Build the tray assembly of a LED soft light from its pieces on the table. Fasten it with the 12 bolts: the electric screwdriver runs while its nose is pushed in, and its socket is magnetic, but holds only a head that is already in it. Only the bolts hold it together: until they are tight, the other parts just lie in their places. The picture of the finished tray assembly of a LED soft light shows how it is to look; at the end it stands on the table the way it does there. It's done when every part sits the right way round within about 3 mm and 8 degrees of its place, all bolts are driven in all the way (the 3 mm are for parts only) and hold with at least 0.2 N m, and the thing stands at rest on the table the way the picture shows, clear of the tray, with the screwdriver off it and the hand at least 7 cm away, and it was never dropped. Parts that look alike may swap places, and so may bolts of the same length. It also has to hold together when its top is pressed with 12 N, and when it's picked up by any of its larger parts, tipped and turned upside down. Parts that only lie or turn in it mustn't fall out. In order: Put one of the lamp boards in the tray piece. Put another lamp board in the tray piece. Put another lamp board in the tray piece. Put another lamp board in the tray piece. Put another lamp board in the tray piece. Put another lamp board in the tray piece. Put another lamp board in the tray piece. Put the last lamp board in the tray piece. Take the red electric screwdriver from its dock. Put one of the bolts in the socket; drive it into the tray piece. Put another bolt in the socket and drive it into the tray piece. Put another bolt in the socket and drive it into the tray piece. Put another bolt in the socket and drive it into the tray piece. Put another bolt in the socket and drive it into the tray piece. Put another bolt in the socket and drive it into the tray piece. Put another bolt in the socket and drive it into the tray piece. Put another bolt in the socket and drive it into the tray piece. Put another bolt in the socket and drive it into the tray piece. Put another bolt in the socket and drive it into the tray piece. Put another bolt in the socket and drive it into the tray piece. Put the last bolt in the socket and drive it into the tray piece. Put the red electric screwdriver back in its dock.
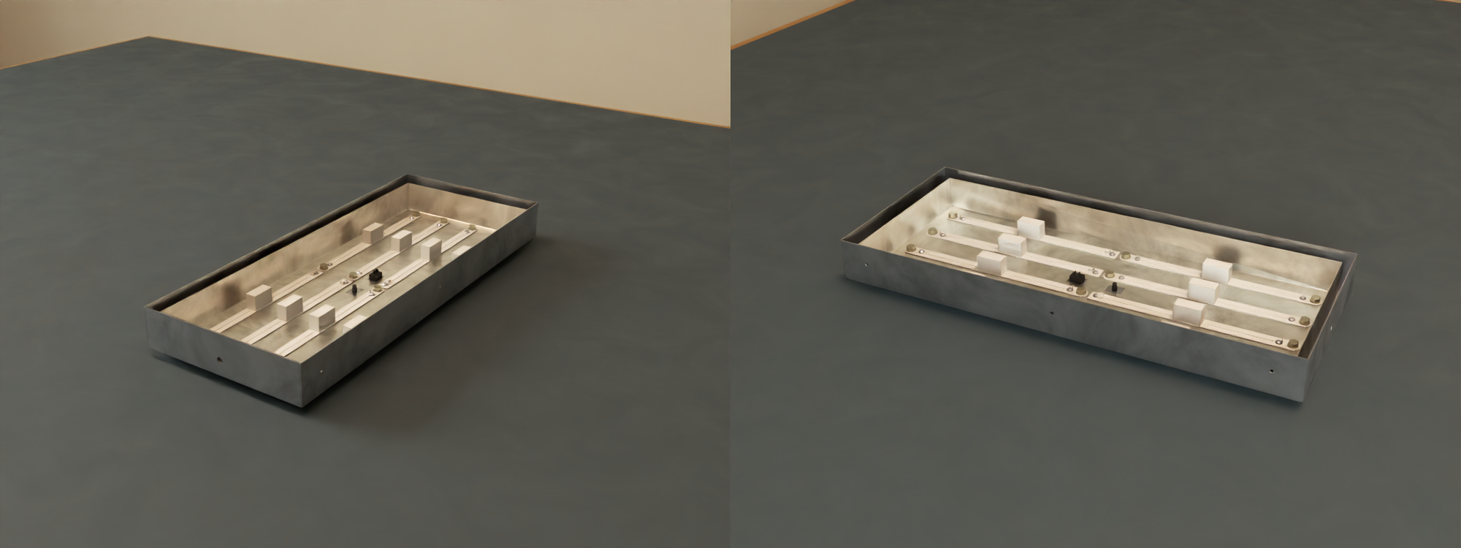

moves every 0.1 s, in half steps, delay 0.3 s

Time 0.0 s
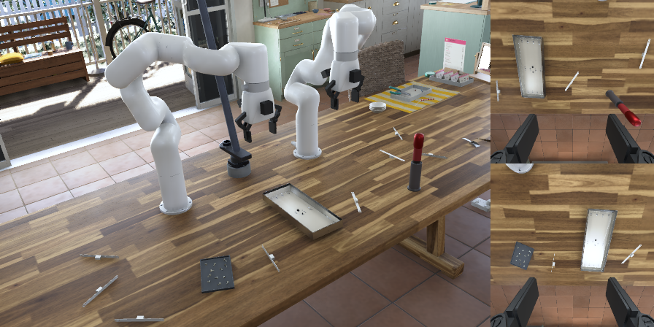C527 R503646582500600500584500555089e402588616 L577639618500600500584500555089e593598720

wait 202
R500502500500502500460
R500504496500508500460
R500508493500516500460
R498516487500528500460
R499524483498540499460
R495532478497552498468
R495534478496562495500
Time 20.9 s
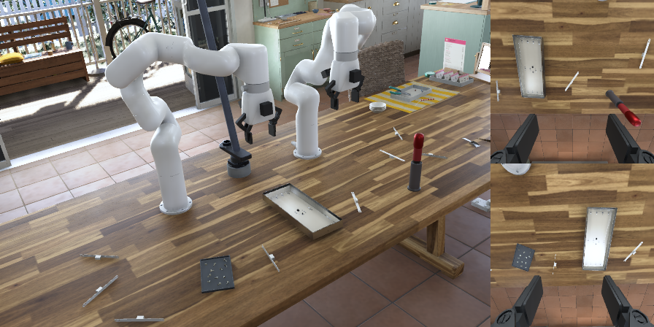C527 R503647581500600500587500549075e402588616 L577639618500600500584500555089e593598720

R491540476496568495500
R493538477496568495500
R491540476495570492500
R492538474495572492500
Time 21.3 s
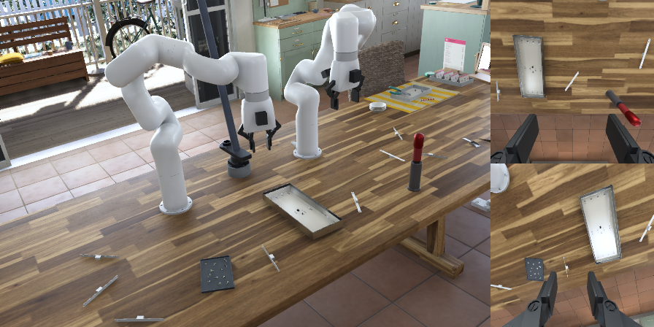C527 R502655576501600497600499507034e402588618 L577639618500600500584500555089e593598720

R491540476496572491500
R491540476496568491500
R493538473498566492500
R493538473498568492500
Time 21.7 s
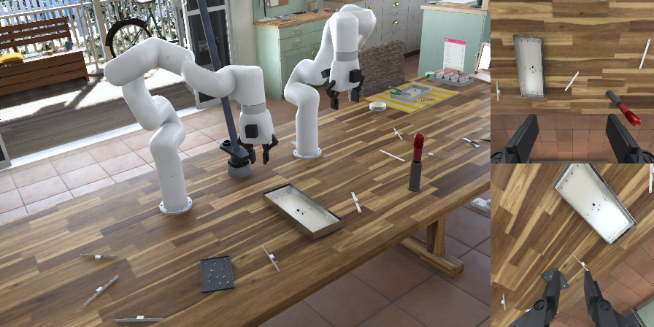C527 R500663571503600493589494455033e402588621 L577639618500600500584500555089e593598720

R492542470501568491500
R499540471501564491500
R500542469504564493500
R501542471504562493500
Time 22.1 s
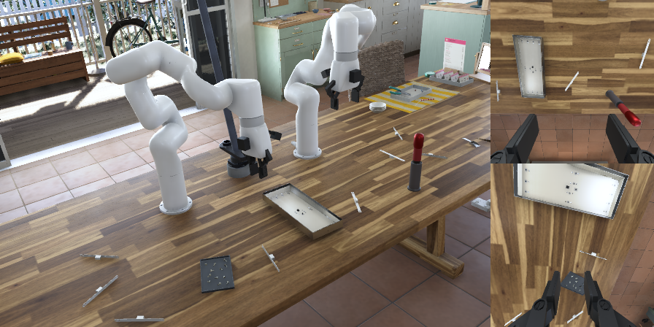C527 R499672565505599489555489417033e405588622 L577639618500600500584500555089e593598720

R502542466505562496500
R503540467507560497500
R504542465507560497500
R506542464507560497500
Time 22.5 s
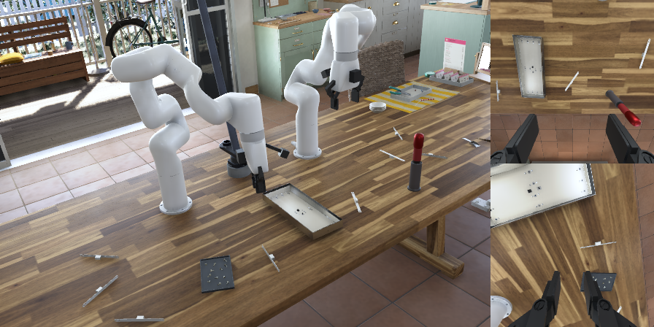C527 R499681559505599490510490401033e412587620 L577639618500600500584500555089e593598720

R506544464508560498500
R506542459505560499500
R507544462506558501500
R507542465506558501500
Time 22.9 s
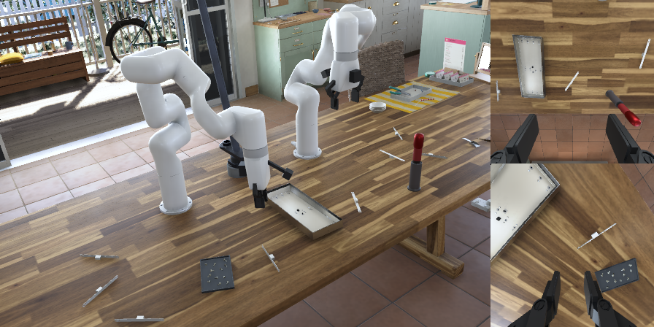C527 R500690551503600494465495407033e423587614 L577639618500600500584500555089e593598720

R504544463504560500500
R503544467503558499500
R500544472502550501500
R502542478500542500500
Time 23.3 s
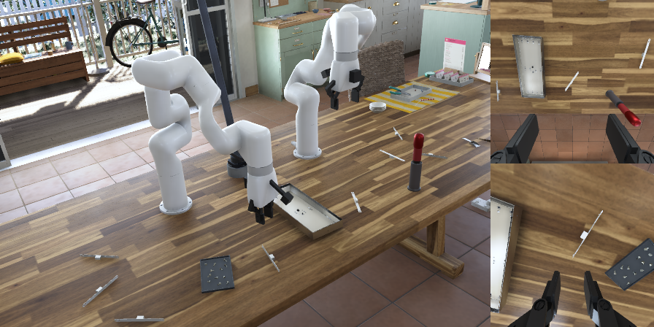C527 R501698544500600498431499427033e431589608 L577639618500600500584500555089e593598720

R501538487500528500500
R502530489498516499500
R499524497
R497514501500502500500
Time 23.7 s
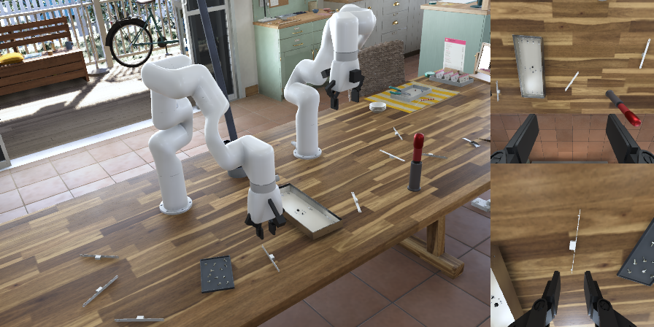C527 R501709537499600500408499461033e440593601 L577639618500600500584500555089e593598720

R500506500
R500502500
hold
hold
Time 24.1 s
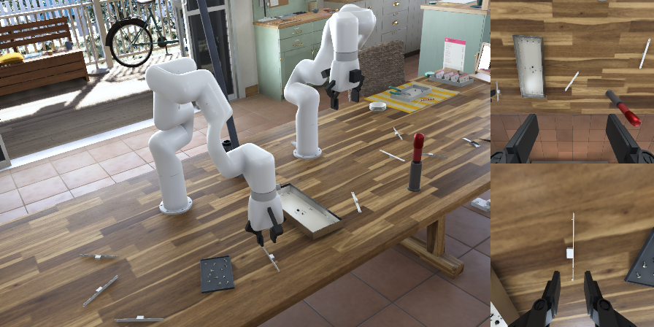C527 R501713536499600500406499466034e442594600 L577639618500600500584500555089e593598720

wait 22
R500500500500500500479
R498504503
R497510510
R493520519
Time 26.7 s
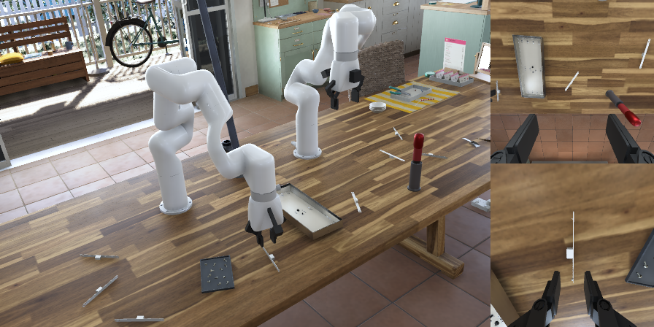C527 R501714536499600500406499466033e442594600 L577639618500600500584500555089e593598720

R491530527
R489536526
R492536516
R496528507
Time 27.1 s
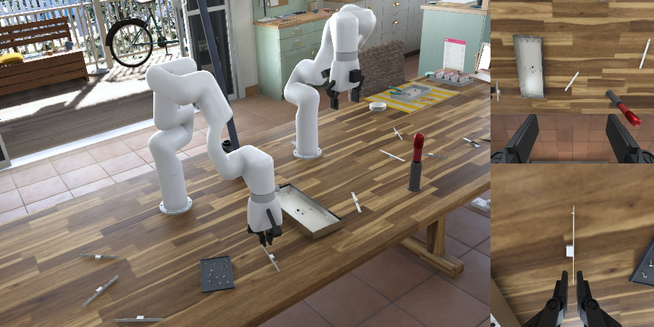C527 R500718540499600500406499466012e442594600 L577639618500600500584500555089e593598720

R498522503e514506499
R501512498499500497500
R500506500
R498502499
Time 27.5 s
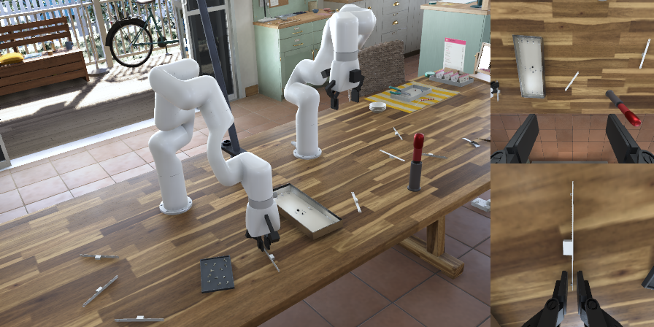C527 R499724542500600500406500466012e445595599 L577639618500600500584500555089e593598720

hold
R500500500500500500487
hold
hold
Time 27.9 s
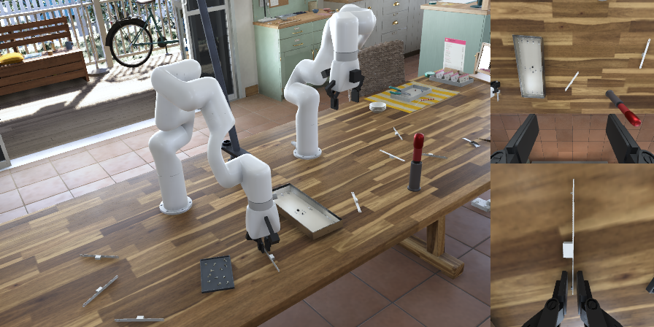C527 R499725542500600500406500466012e445595599 L577639618500600500584500555089e593598720

R500500500
hold
hold
hold
hold
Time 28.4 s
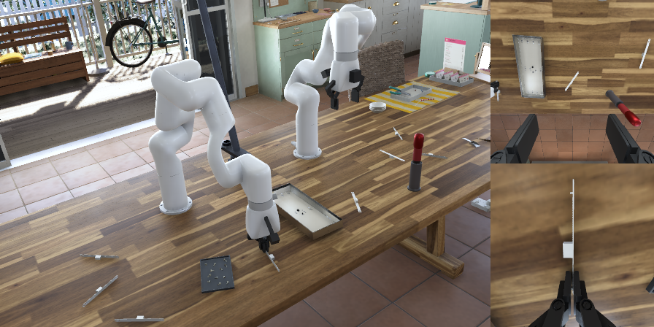C527 R499725542500600500406500466002e445595599 L577639618500600500584500555089e593598720

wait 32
R500498500 L498502499500502500460
R500492500 L492506498496504500460
R500482500 L482514491492508502460
R499472502 L469524486485512505460
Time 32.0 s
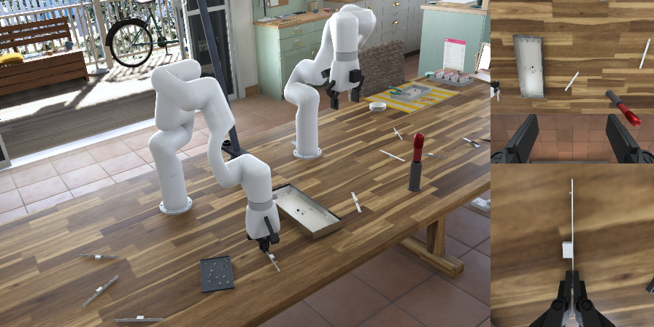C527 R499725542500600500406500466002e445595599 L577639618500600500584500555089e593598720

R503462507503496499500 L454536479478518505460
R510450518508488498500 L442546472470520508460
R516444531515482498500 L431554468465524507467
R525444548520474493500 L426560467462528505500e540540522
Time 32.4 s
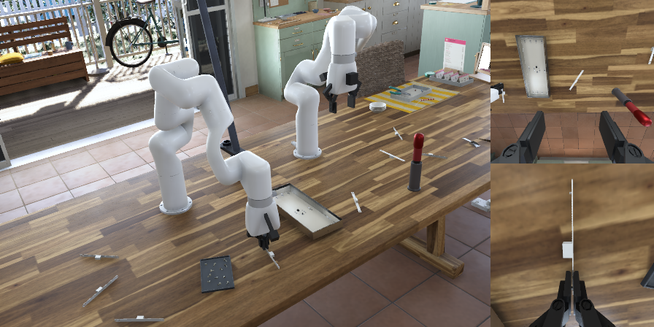C527 R499720543500600500406500466002e442593601 L572643615498600492587506548065e597601723

R531448561527466490500 L424562471458532500500
R537452571532460486500 L429562474455536494500
R539450575534458483500 L435560477453540488500
R541452576533458480500 L441556478452540483500
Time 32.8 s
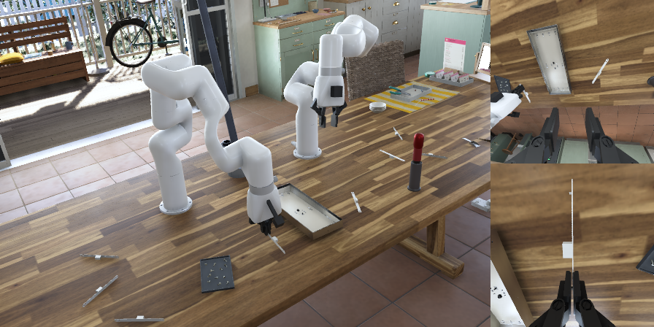C527 R503709551503599512413508451002e436591605 L558654608490595469594519528028e604608726

R540452578532458477500 L443554482453538481500e485484498
R538452577533458473500 L452546487459532482500
R536452573531460472500 L466532491471522487500
R534454572529464471500 L475522494482514491500
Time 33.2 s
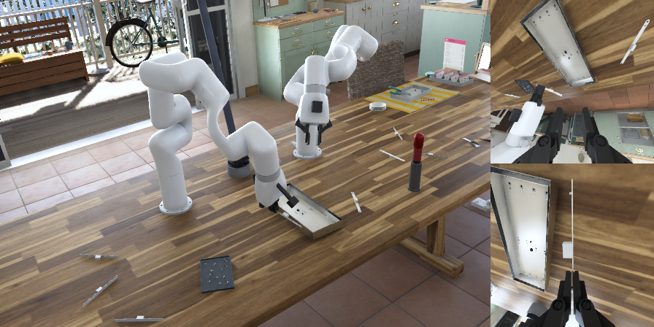C527 R511698567508593536434532432002e435590606 L544667603487581443599511494027e604607727

R532456571527466470500 L486516496489508496500
R527464556524474472500
R523470544520480479500
R516482531514488485500
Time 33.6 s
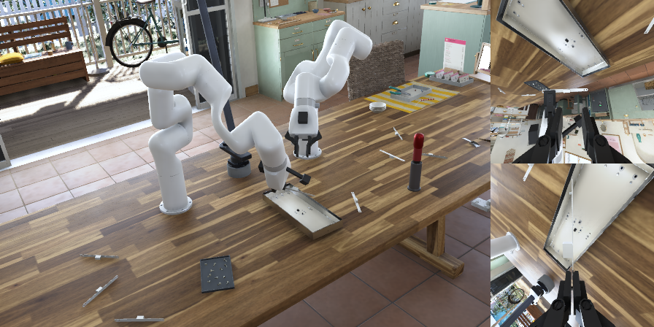C527 R518689581512582555461555426002e435590606 L537673601485571431598500479027e598602724

R510490515508494491500
R501498505
R501500503
hold
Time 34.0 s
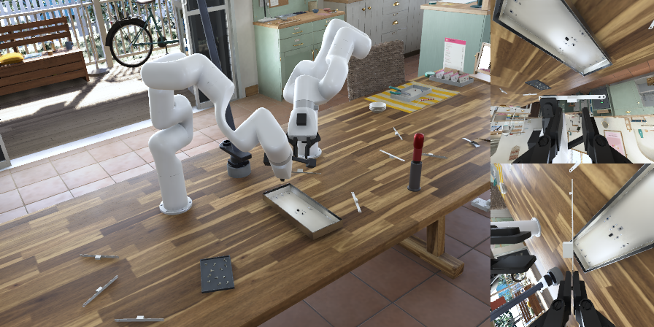C527 R523683591515572568482569430002e436590606 L537674601484570430597499478027e596601723

hold
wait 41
L499504497
L500510493
L498520485
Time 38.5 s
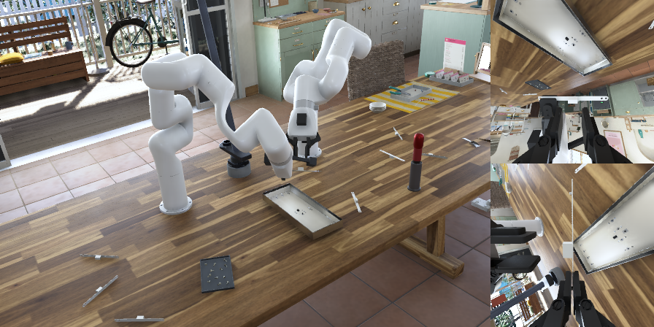C527 R523683592516571569484571431002e436591605 L537674601484570430597499478027e597601723

L496526476
L494528475
L495524478
L496518484
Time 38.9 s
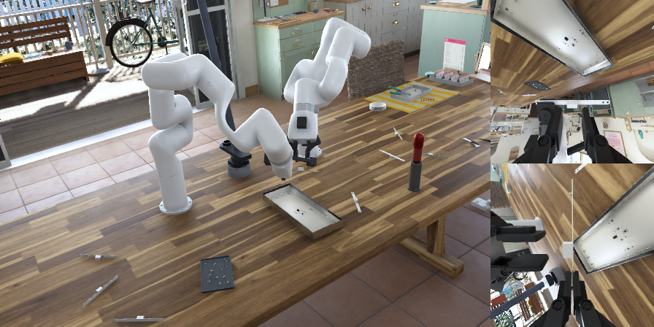C527 R523683592516571569484571431002e436591605 L536678598484570430597499478027e593597717

L497512489
L500506493
hold
hold
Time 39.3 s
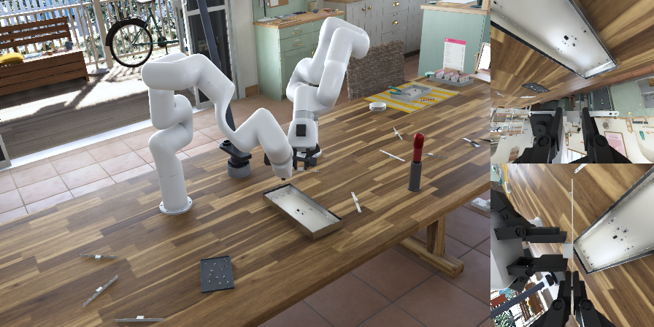C527 R523683592516571569484571431002e436591605 L536682594484570430598499478027e590595709

L499500502500500500482
hold
hold
hold
hold
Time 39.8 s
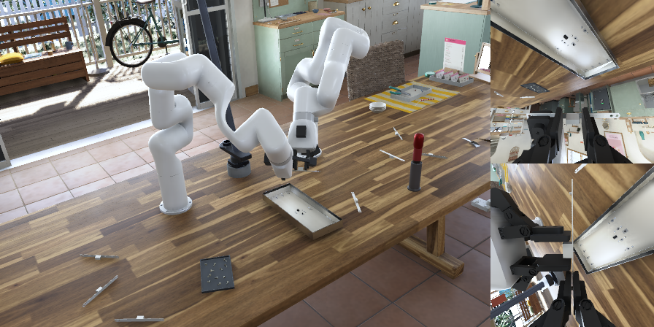C527 R523683592516571569484571431002e436591605 L535682594484570430598500478027e590595709

hold
hold
hold
hold
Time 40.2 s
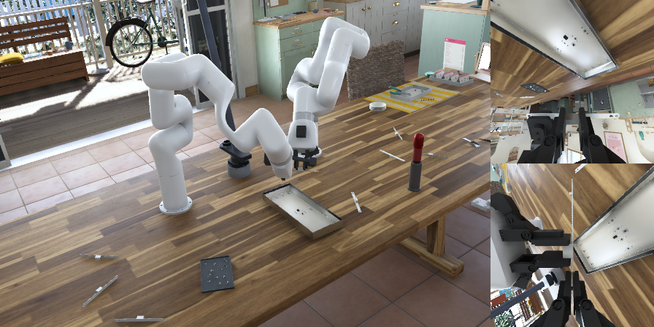C527 R523683592516571569484571431002e436591605 L535682594485570430598499478017e590595709

hold
hold
hold
hold
hold
hold
L500500500
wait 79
R500500500500498500514
R500500500500498500510
R500500500500500500500
hold
hold
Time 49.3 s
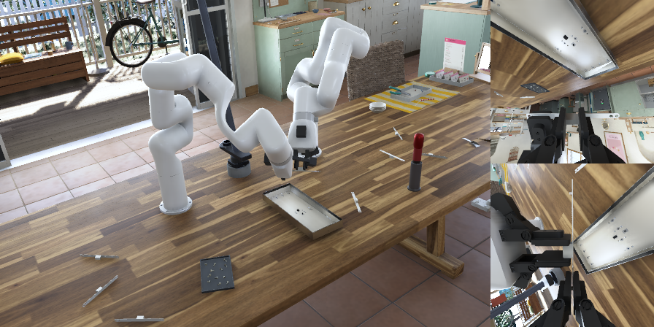C527 R523683592515571569484571431002e436591605 L535682594485570430598500478017e590595709

R498496496
R496490491 L500498500
R495482478499502502500 L501496503
R488480469500506504500 L499490506501498503500
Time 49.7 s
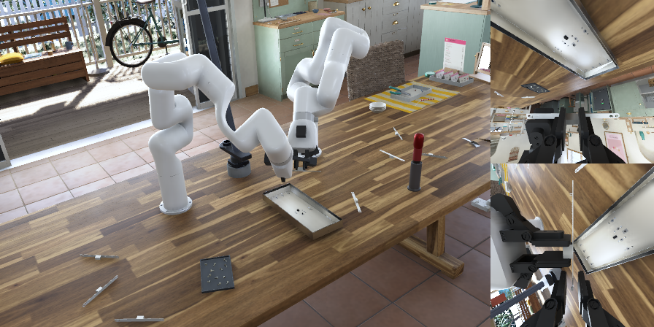C527 R523683592515571569484571431016e436591605 L535682594484570430597500478017e590595709

R476482455497512512500 L491478507505492508500
R459488445494520522518 L482464503510486511500
R443494443493532531500 L471454499515478518500e511506516
R433504441490542536500 L459442494520468526500
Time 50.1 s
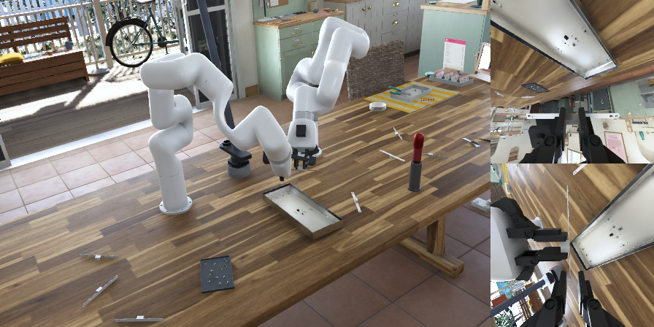C527 R521679588516571568482570431016e435590605 L535681594484570430598500478017e590595710

R427514440485548540500 L448436485525460529500
R426516444484550542500 L439434477526456530500
R421516441482556541500 L436434475528452531500
R420514443482556538500 L441444481527450528500
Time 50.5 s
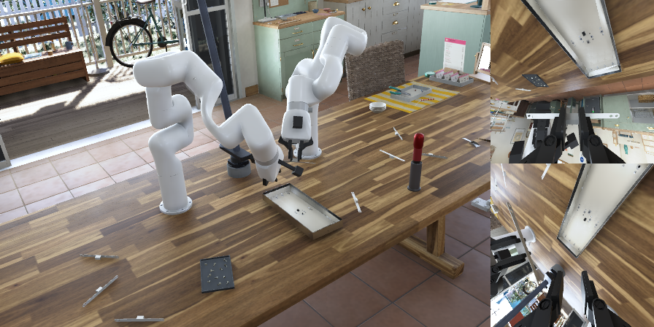C527 R508679574515579559447557437034e429588608 L528670594486576437598518499017e591596712

R422512444481556535500 L455462489527450525500e454482468
R421512441481558531500 L472486497527450525500
R423514438481560528500 L496516507526446523500
R424518433482560526500 L510542518525446520500
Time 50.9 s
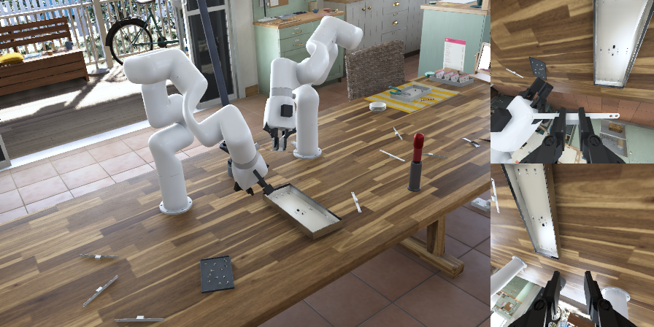C527 R491682561511590543412529461034e421587613 L515657589489585449585534540017e582592704

R425518431484560523500 L521564527525444517500
R427518431486558520500 L528576531525444517500
R431520428487558518500 L532584533524444514500e483496497
R430526426489558514500 L536586533523442512500
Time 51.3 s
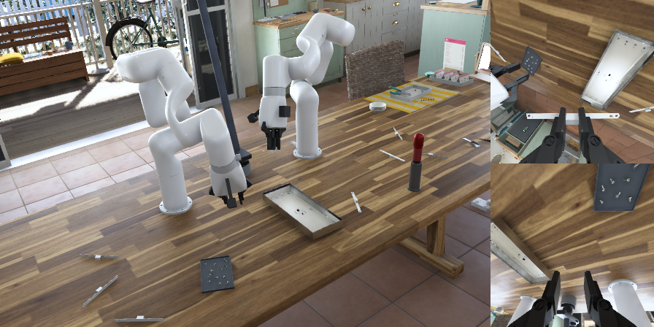C527 R476685549508596528400509497034e418587615 L514660591492592461560535572017e576590702

R430526423490556513500 L534586537523442509500
R430528418493554512500 L537586536524440507500
R433526413495552509500 L537584536523440504500
R431528412495550509500 L535584535520444502500
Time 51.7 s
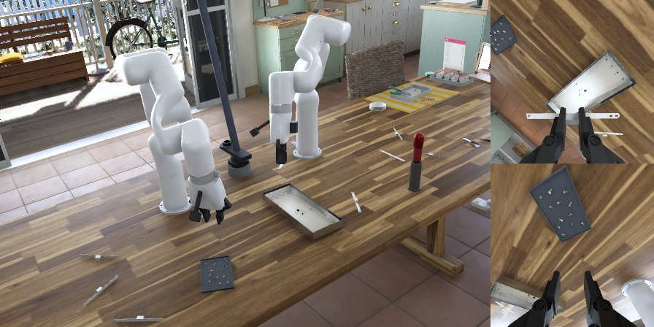C527 R459690531505599516411498545034e419587612 L521680599496597478514523596017e570589702

R432528410495550509500 L532582528516452500500
R436532412498550508500 L527576521514460499500
R433532410497552505500 L519562516510470499500
R436532412496552507500 L513546510505480499500e434510486
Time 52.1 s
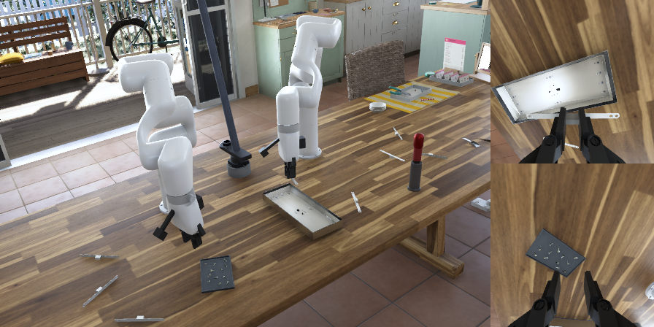C527 R445695515503599511432494573034e422589602 L528696606499600491475508596017e561588699

R433530413494552506500 L510530503
R435530419492550505500e518538439 L502518501
R438530428491548504500 L501510498
R458532446492538502500 L497504501500500500500
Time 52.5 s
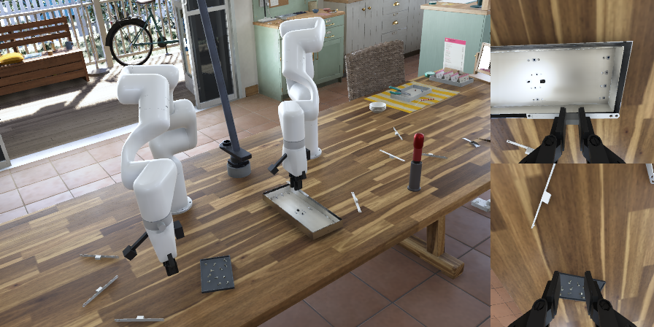C527 R431702495502600508465493594034e427595587 L533710609501600500452501588017e545589695

R467532462493528503500
R477528477495518501500
R495522490
R498516499499502502500
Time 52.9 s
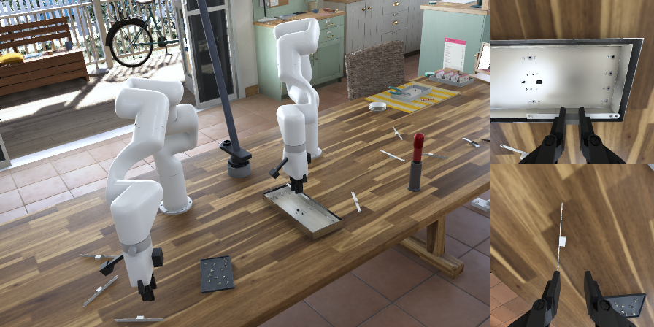C527 R419708480501600503499497600034e430603575 L533713610501600500452501588017e541590694

hold
R502502501
hold
hold
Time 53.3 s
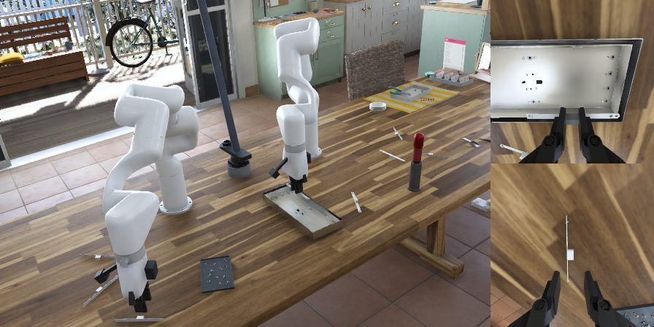C527 R416713477500600501508499600034e431606571 L533713610501600500452501588017e541590694

hold
hold
hold
hold
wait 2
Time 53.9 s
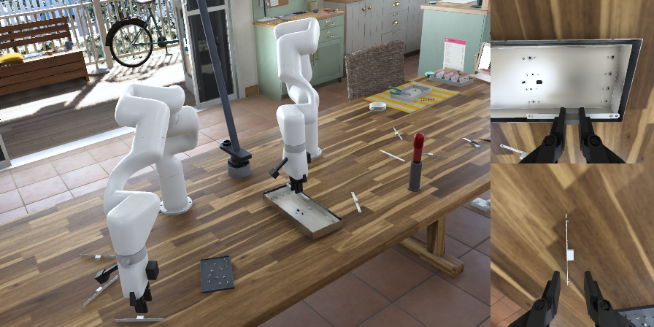C527 R416714478499600500508500600034e431606571 L533713610501600500452501588017e541590694

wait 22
L500504500
L498512499
L500522500
L503530499499498502500
L501530498
L500526500
L500520500
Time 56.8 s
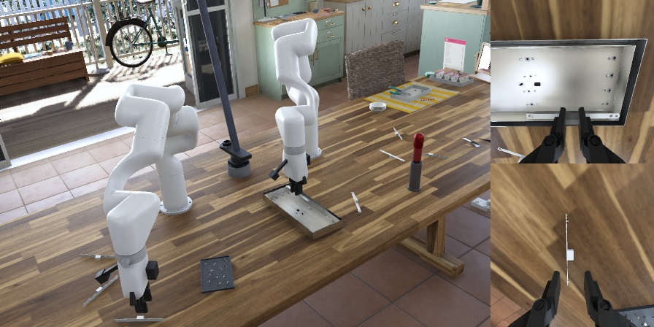C527 R416714478499600500508500600034e431606571 L533716610501600500452500588017e536591692

L502514501500500500500
L500508500
L499504497
hold
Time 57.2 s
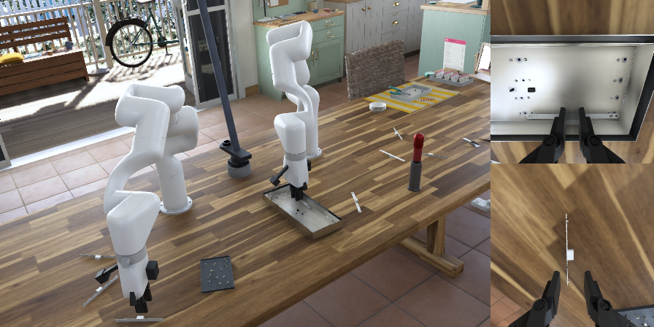C527 R416714478499600500508500600034e431606571 L533721610500600500451500587017e533593689

hold
hold
hold
hold
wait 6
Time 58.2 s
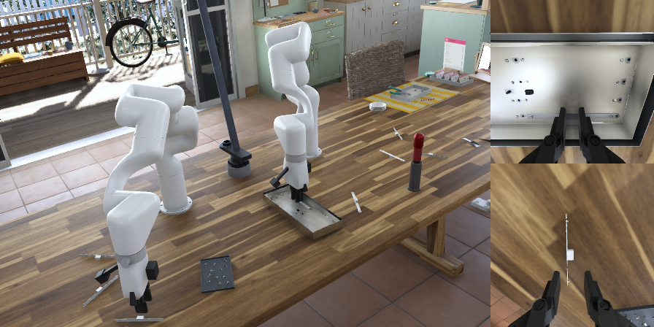C527 R416714478499600500508500600034e431606571 L533722609500600500451500587017e532593688

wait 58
R500508496
R502518492
R503524490
R503524490498500499500
R501516491
hold
hold
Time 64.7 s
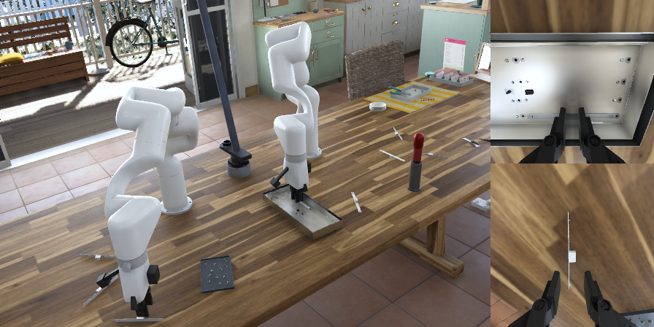C527 R416717476500600501508500600034e431608569 L533722609500600500451500587017e532593688

hold
hold
hold
hold
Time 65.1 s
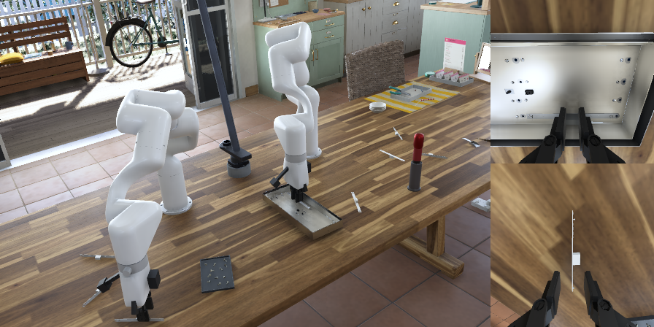C527 R416719475500600500508500600034e431609568 L533722609500600500451500587017e532593688

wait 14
R500500500500502500479 L500502500500500500514
R504500500 L500502500500500500507
R513502498500500500500
R522506499
R526510499
R523516500
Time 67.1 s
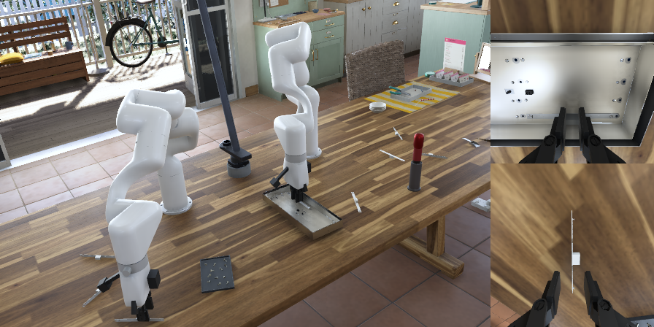C527 R417719475500600500509500600030e432609568 L533722609500600500451500587023e532594688

R515522498
R505522499 L500492500
R503514499 L499484502
R500508500 L500468500
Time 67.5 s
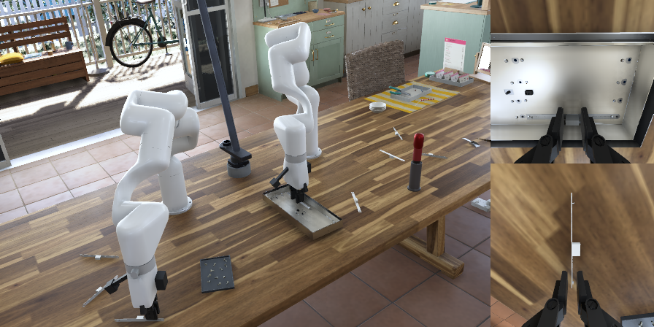C527 R421721475500600500508500600013e433610568 L533722609500600500451500587024e532594688

R500506500 L500456500
L501456498e535486523
L500468500
L501482498
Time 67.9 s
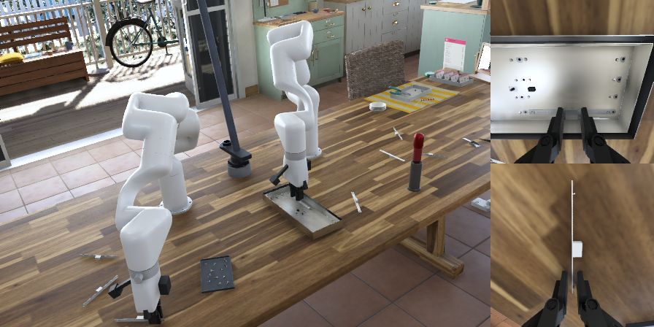C527 R422724475500600500508500600013e434612566 L533719609500600500451500587024e535592691

R500500500
hold
R500500500500500500487
hold
